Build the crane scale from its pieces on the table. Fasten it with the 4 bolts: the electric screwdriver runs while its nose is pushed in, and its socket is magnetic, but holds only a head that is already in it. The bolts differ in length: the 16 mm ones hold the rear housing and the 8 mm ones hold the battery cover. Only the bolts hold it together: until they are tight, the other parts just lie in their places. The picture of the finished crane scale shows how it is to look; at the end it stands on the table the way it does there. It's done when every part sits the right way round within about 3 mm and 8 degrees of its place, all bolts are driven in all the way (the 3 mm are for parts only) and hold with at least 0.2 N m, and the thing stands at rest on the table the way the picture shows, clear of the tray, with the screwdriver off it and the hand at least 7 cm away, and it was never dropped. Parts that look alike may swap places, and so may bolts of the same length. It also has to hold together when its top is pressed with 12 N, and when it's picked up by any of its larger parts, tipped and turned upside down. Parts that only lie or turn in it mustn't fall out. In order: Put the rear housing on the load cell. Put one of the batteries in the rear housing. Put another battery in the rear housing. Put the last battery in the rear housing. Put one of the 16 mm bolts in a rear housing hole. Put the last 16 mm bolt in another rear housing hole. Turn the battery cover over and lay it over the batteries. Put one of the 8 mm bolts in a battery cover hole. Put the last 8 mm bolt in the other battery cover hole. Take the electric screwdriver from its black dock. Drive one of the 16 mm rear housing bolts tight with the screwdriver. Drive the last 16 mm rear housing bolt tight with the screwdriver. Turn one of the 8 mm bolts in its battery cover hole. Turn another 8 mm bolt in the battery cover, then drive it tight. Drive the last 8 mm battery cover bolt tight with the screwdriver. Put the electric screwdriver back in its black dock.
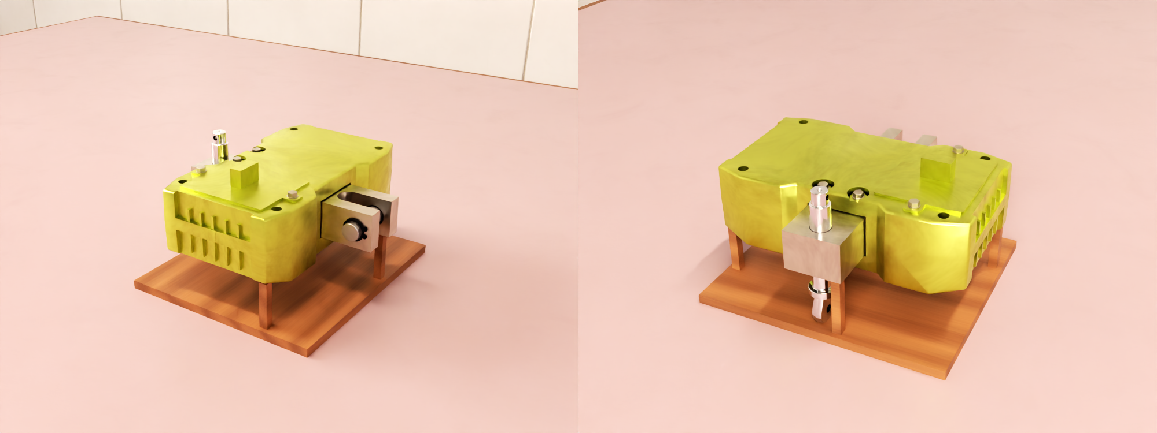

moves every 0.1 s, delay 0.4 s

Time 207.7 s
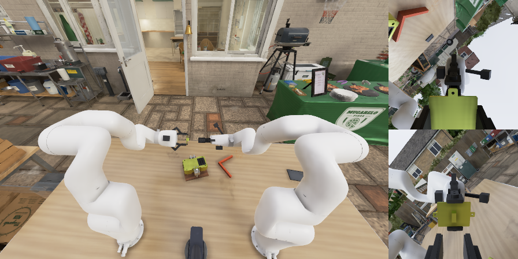C542 R508644384400503504505572570024e584570304 L488644386600502495505430571050e421570312

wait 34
R499500500
R496499500
R492499501
R486499502
R483500502501501501500
R479499501
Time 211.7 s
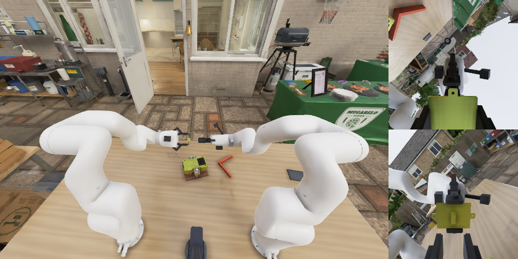C542 R508644384400503504505572570024e584570304 L488644386600501495504430571050e421570312

R480499502
R483499502
R486501501
R488500501
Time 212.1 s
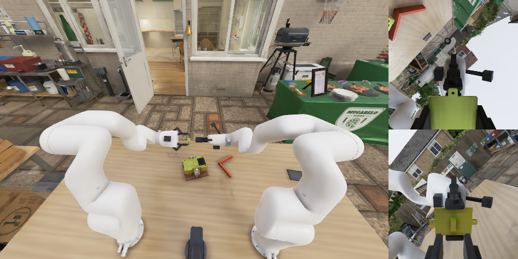C542 R503643384400502504504571570024e583570305 L489644386600501495504430571050e421570312

R492499501
R495500500
hold
hold
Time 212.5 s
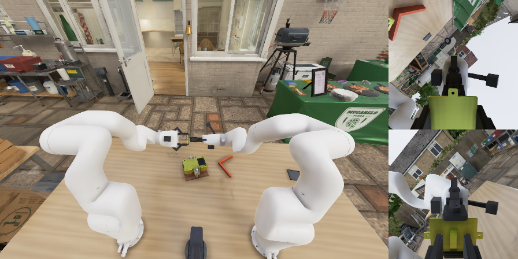C542 R496643385400502504504571570024e582571307 L488644386600501495504430571050e421570312

R500500500500500500476
hold
hold
hold
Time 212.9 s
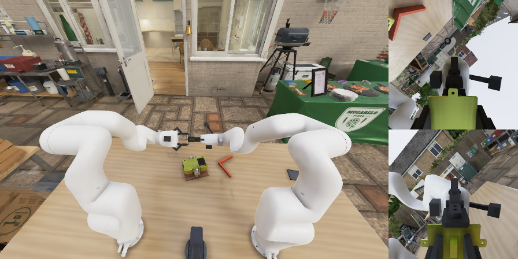C542 R493643385400502505504571570024e581571307 L488644386600501495504430571050e421570312

hold
hold
hold
hold
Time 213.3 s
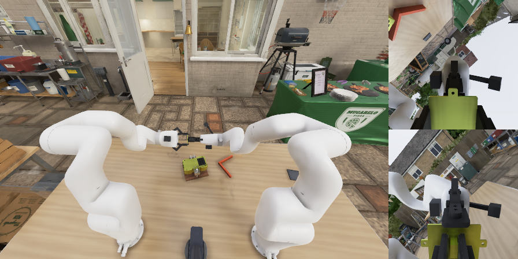C542 R493643385400502505504571570008e581571307 L488644386600501495504430571050e421570312

hold
hold
hold
hold
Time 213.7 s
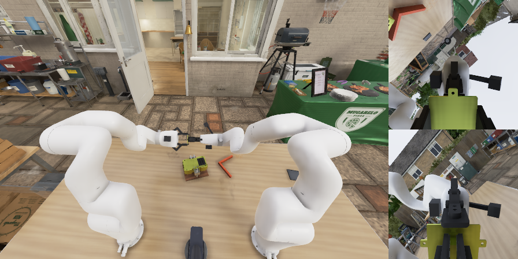C542 R493643385400502505504571570007e581571307 L488644386600501495504430571050e421570312

hold
hold
L500500500500500500515
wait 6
L497500500
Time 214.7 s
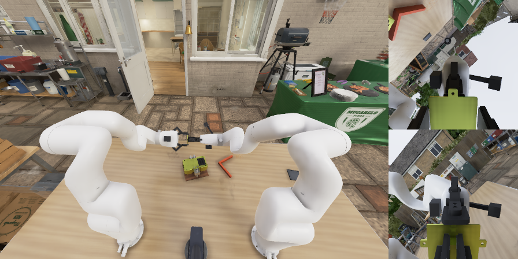C542 R493643385400502505504571570007e581571307 L488644386600501495504430571061e421570312

L493500499
L485500500
L479500501
L476500502
L478501500
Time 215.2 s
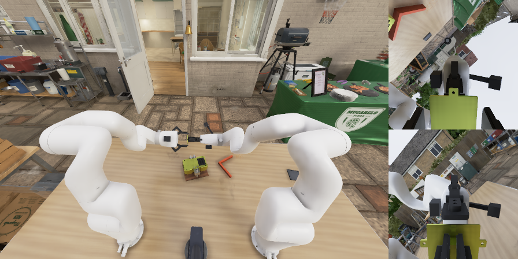C542 R493643385400502505504571570007e581571307 L488644386600501495504430571065e421570312

L482500501
L488500501
L496499500
hold
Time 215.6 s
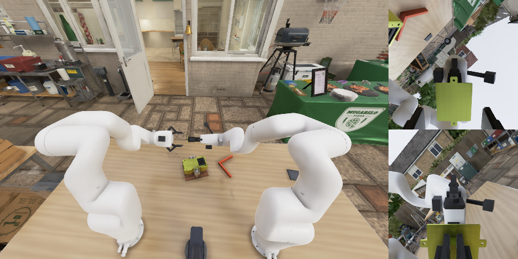C542 R493643385400502505504571570007e581571307 L479644386600501495504430571065e419570313

hold
hold
L500500500
hold
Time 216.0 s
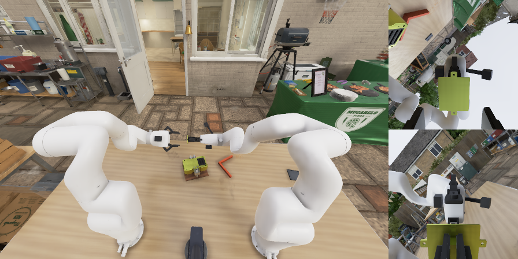C542 R493643385400502505504571570007e581571307 L475644386600501495504430571065e418570313

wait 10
L500500500500500500494
R500501500500499498500 L496499499501500501500
R501502499501499495500 L491497498502500503500
R503503498503497489500 L481494497503500506500
R504507497503495482500 L472492494504501509500
R505509496504492477500 L461490493506501512500
R506511495505490474500 L455489492507501515500
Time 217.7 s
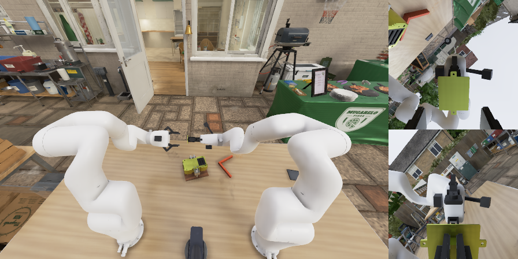C542 R493644385400503504505571570007e581571307 L475644386600501495505429571059e418570313

R508512495506489473500 L452489491507502516500
R509512496506487472500 L450490491507502516500
R509514494506485472500 L450492490507503516500
R509515494507485474500 L450492491508504516500
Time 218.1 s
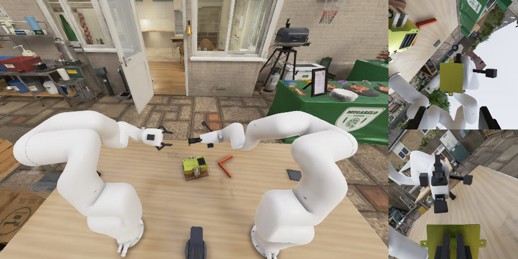C542 R494646384403525497515565574007e580570303 L463641383599514495514426566059e416567305

R509517493508484475500 L451494490507504516500
R509517494509482476500 L450494490507504517500
R510518494510480476500 L449495489506504517500
R512519493511480477500 L450496489506505517500
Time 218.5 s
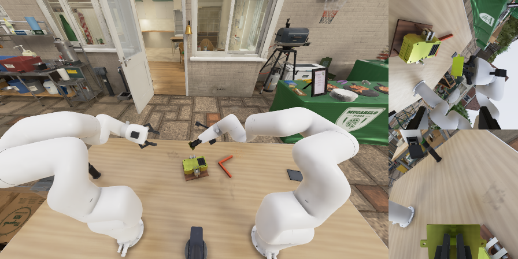C542 R498652381423562485523550583007e578569300 L442636380593536496532425558059e415565294

R512520492514479479500 L450497490506505517500
R511521492515479480500 L450496491506506517500
R510522492515480482500 L449496491505506517500
R510523493514481483500 L450496491505506517500
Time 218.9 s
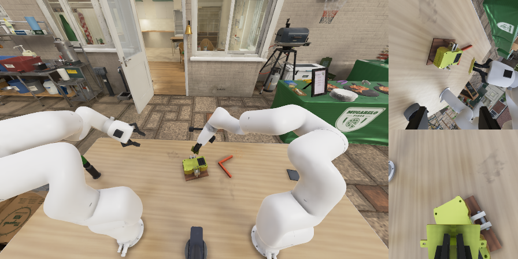C542 R503659379454586479515531594007e576570302 L421634375582557497552429548059e414565288

R508523495511485487500 L449496491505506517500
R505521496507490492500 L448496491504506517500
R503516498504495496500 L449498491504507517500
R502511499 L448500491504507517500
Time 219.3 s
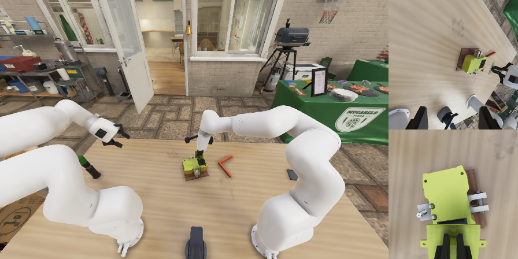C542 R508668377486598489492510599007e573570301 L400633371566575497571440538059e414565286

L449501491503507517500
R501502499 L449501492503507517500
L448502491502507517500
L449503491502507517500
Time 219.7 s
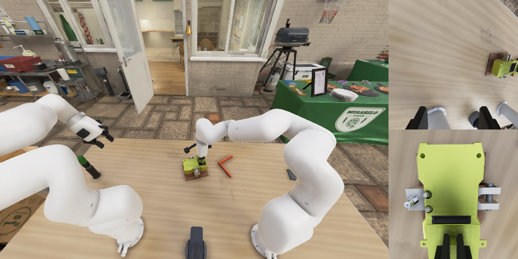C542 R510676375500600500477500597007e571570301 L378631367545589498586457527059e413565286

L453505493502507516500
L457508494501506515500
L467512495500505511500
L479514497500503507500
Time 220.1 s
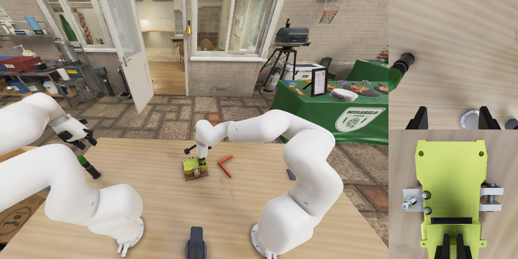C542 R510677375500600500477500597007e571570301 L356632363523597499596478517059e413565286

L488513498501501505500
L496509500
L499505500
hold
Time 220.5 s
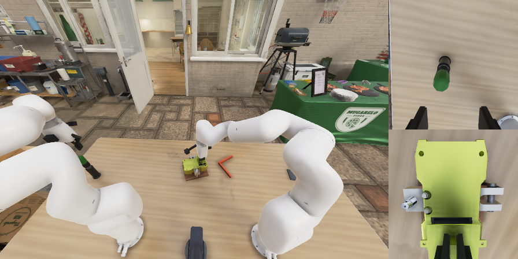C542 R510677375500600500477500597007e571570301 L338635360503600499600497508059e412565287

hold
hold
hold
hold
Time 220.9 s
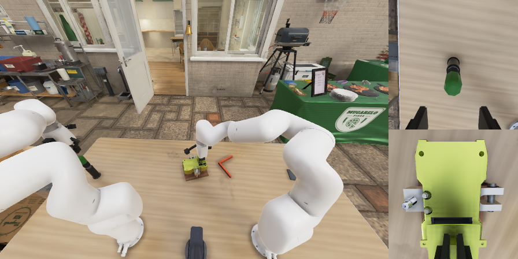C542 R510677375500600500477500597007e571570301 L334639359499600500600501507059e412565287

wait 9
R500501500
R500502499
R500504499
R500505500
R500505500
R501505499
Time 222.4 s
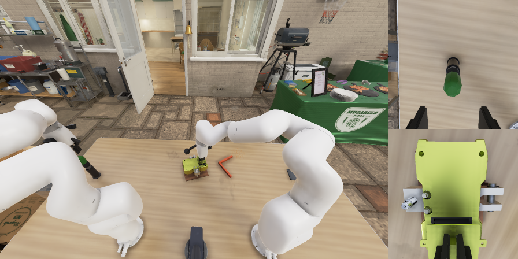C542 R510677375500600500477500597007e571570301 L335639359499600500600501507059e412565287

R500505499
R500505499
R500504500
R500505501
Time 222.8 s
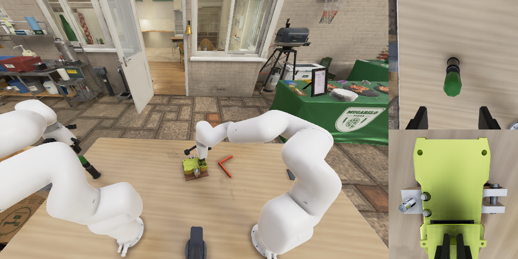C542 R510679375500600500477500597007e571570302 L335639359499600500600501507059e412565287

R500506501
R500505500
R500503500
R500500500
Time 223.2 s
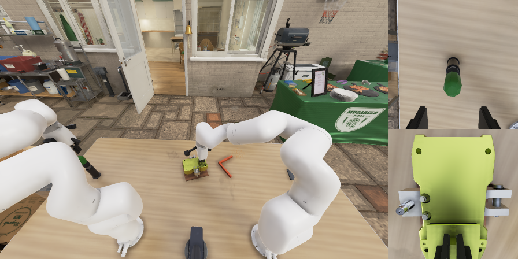C542 R511681375500600500477500597007e571571302 L335639359499600500600501507059e412565287

hold
hold
hold
hold
hold
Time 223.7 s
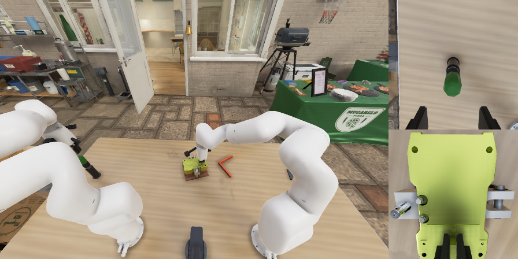C542 R510683375500600500477500597007e570571303 L335639359499600500600501507059e412565287

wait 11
R501500499
hold
R501500499
hold
hold
hold
hold
